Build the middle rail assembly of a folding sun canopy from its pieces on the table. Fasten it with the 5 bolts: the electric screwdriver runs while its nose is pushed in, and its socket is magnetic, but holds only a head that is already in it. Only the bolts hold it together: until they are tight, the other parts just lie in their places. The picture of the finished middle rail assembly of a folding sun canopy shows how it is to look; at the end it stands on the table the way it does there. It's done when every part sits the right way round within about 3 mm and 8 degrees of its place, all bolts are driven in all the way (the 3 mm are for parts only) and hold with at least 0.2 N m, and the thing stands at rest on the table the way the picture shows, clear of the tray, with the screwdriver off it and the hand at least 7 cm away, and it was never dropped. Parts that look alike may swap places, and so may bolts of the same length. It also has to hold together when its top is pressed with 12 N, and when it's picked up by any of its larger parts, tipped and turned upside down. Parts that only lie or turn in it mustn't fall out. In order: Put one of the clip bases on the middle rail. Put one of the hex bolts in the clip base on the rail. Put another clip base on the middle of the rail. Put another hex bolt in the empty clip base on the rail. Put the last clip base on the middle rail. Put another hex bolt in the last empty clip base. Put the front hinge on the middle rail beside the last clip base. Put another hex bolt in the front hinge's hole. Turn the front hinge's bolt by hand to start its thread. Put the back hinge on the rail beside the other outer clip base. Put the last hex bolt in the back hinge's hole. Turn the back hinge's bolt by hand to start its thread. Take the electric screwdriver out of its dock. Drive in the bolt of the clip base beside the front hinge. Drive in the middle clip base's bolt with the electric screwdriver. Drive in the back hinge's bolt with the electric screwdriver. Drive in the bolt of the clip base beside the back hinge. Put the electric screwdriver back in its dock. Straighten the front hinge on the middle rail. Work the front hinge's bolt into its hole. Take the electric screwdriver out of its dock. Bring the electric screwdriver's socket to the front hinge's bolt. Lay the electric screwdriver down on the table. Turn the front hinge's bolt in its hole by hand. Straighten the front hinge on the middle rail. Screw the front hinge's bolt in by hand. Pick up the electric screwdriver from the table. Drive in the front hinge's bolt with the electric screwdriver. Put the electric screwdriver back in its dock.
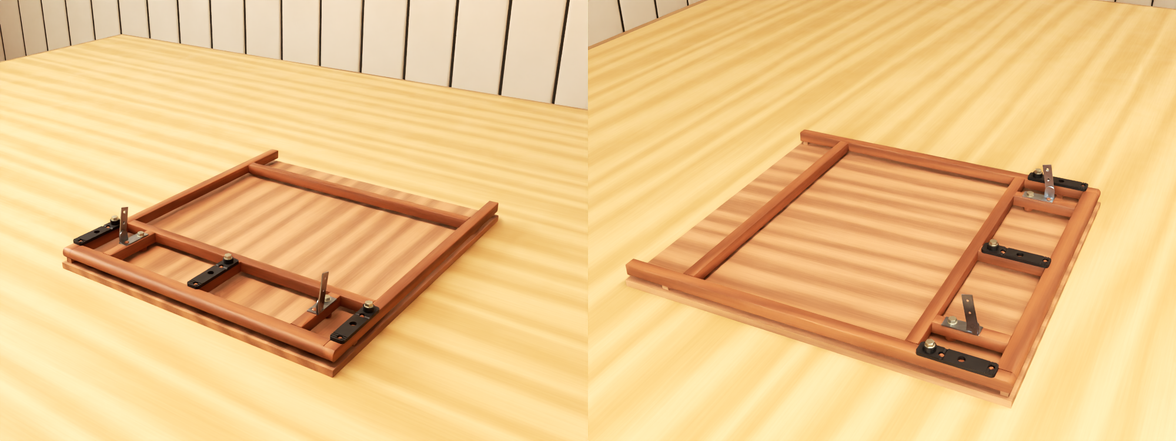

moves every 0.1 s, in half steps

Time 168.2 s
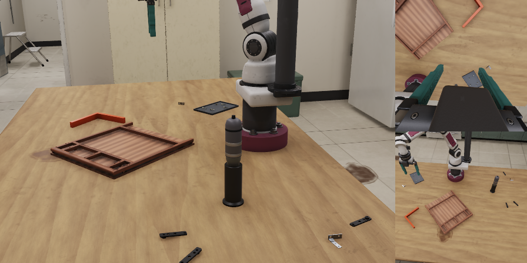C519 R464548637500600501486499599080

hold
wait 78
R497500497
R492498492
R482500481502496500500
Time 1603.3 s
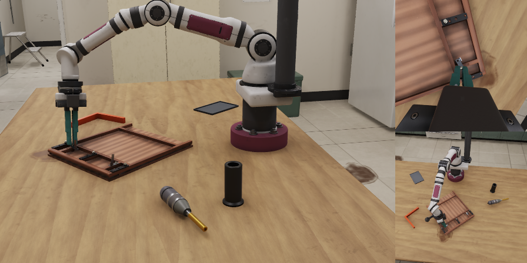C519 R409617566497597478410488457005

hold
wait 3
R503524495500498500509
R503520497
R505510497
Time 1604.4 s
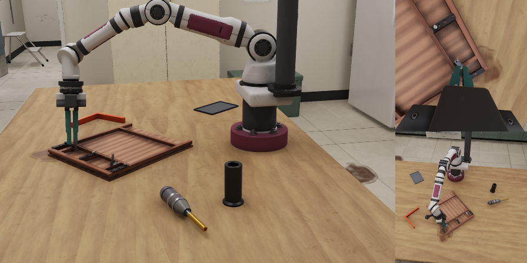C519 R409617566497597478402493482006

hold
hold
hold
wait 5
R502508498500500500490
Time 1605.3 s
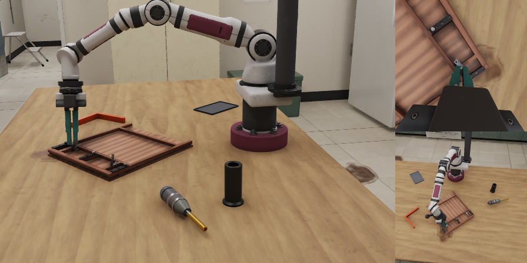C519 R409617566498598478401494486006

hold
hold
hold
hold
R500510498
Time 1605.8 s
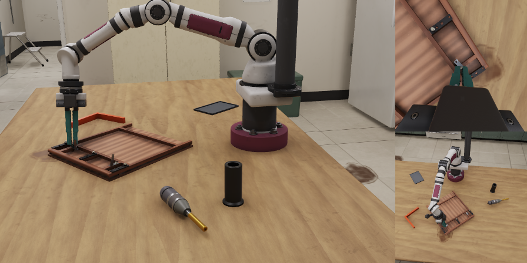C519 R409617566497597478401494486005

R501512496
R501516496
R501518494
R501520494
R501522494
R501524494
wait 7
R503524495500498500500
hold
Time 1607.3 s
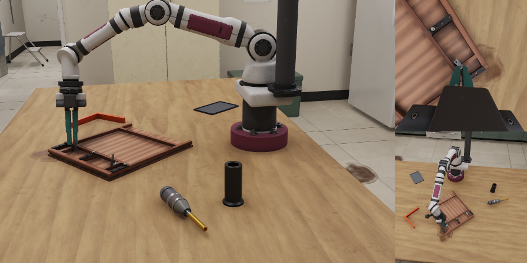C519 R409617566497597478401494485005

R503524497500498500500
R503524497500498498500
R503524497500496498500
hold
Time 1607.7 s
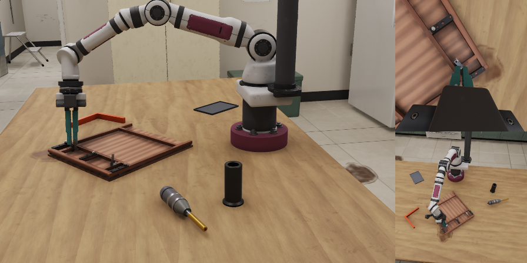C519 R409617566498597477402494484005

R503524495502498500500
R503524495502498500500
hold
R503524495500496500500
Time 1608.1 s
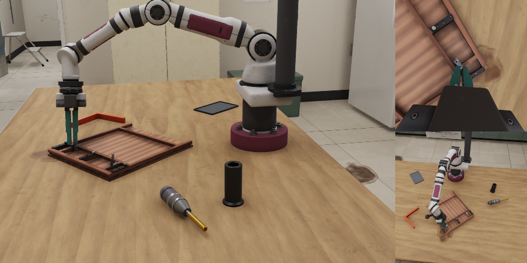C519 R409617566497597478402493483005

hold
hold
R503524495500498498500
hold
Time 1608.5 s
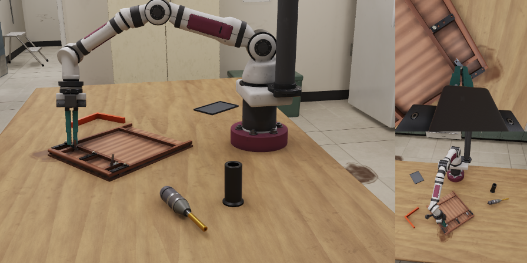C519 R409617566497597478402493481005

R503524495500498500500
R503524495500496500500
hold
hold
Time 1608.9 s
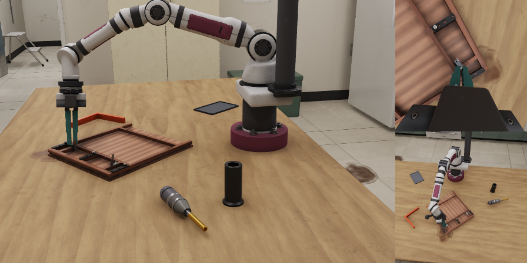C519 R409617566497597478402493479005

R503524497500498500500
hold
R503524497502496498500
R503524497502496498500
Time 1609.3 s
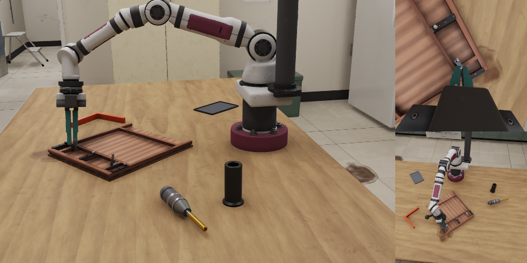C519 R409617566497597478403492478005

hold
R503524497500498500500
hold
R503524497502496500500
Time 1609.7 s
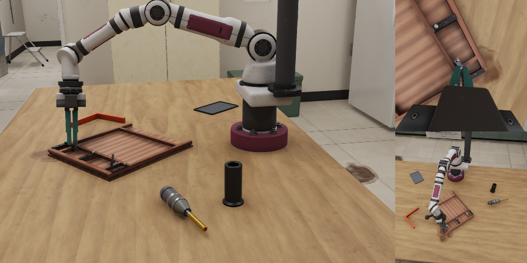C519 R409617566497597477403492477005

hold
hold
R503524497500498500500
R503524497500496500500
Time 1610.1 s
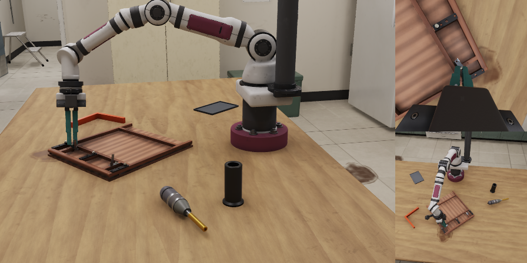C519 R409617566497597477403491475005

hold
hold
R503524497502496498500
hold
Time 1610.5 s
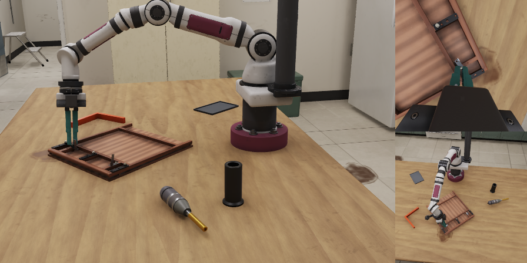C519 R409617566498597478404492474005

R503526495502496500500
hold
hold
R503526495500496500500
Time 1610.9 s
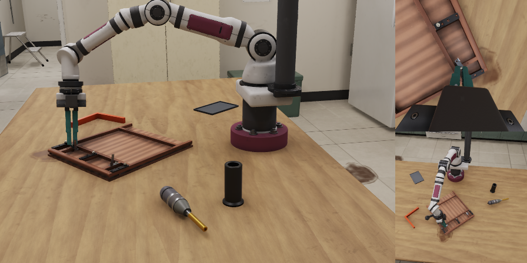C519 R409617566497597478404491472005

hold
hold
hold
R503526497500496498500
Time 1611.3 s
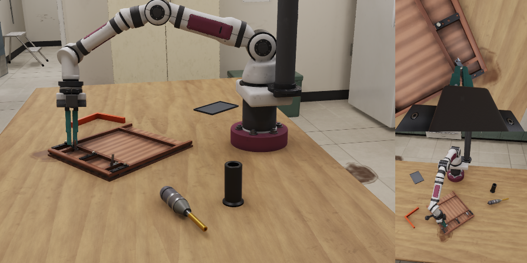C519 R409617566497597478405491471005

hold
R503526495502496500500
R503526495502496500500
hold
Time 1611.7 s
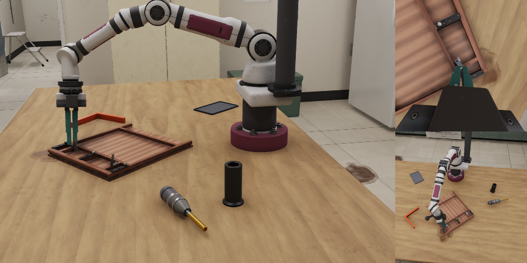C519 R409617566498597478405491469005

R503526497500496500500
hold
hold
R501526496502496500500
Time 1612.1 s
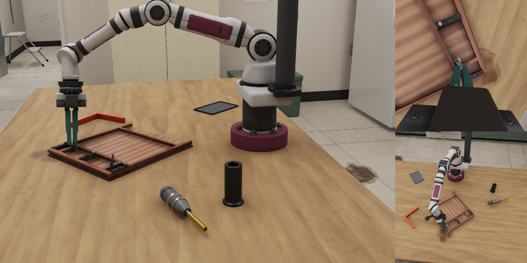C519 R409617566497597477406490468005

hold
R503526497502496500500
hold
R503526497502496500500
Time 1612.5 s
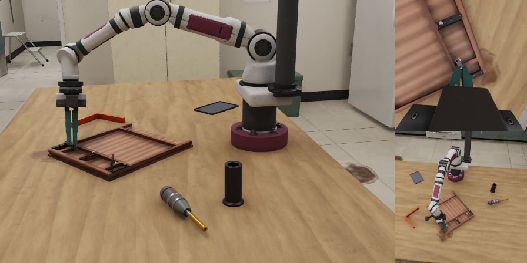C519 R409617566497597477406490466005

hold
hold
R503526497500496500500
hold
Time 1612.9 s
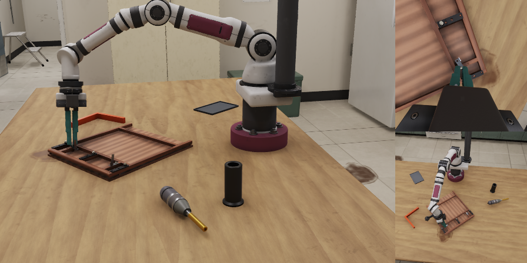C519 R409617566497597477407489465005

R503526497502496500500
R503526497502496498500
R503526497502496498500
R503524497502496500500
